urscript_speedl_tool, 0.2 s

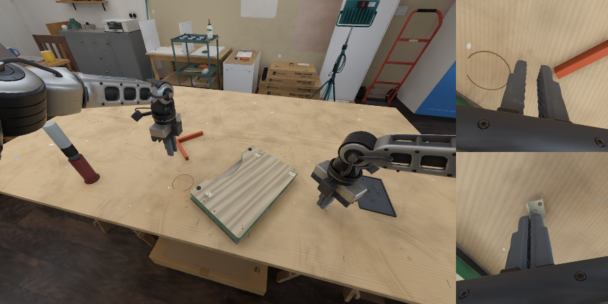R 277 454 282, 0 100 -1, 46 0 -89, 1. L -196 408 463, -3 100 -4, 24 4 97, 14. Base. Head 4 42. Camera 492, 0 67 74, 100 0 0

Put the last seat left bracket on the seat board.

speedl(in_tool([-0.002, 0.010, -0.144, 0.00, 0.00, 0.00]), a=5) # right
rq_move(255) # right
speedl(in_tool([0.000, 0.000, 0.000, 0.00, 0.00, 0.00]), a=5) # left
rq_move(223) # left
set_base([0.000, 0.000, 0.00])
set_head([0.00, 0.00])
